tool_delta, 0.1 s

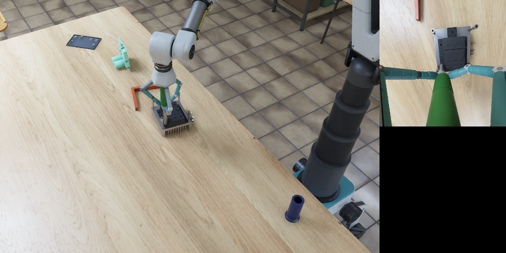R -78 1021 1067, 0 100 2, 97 0 -23, 21, tips 0 -17 165, 15 9 165, -14 9 165. Base. Camera 1141, 1 72 69, 100 -1 0

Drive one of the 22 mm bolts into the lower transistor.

R500503503500500501485t500517490i479484483m515490491 B500500500
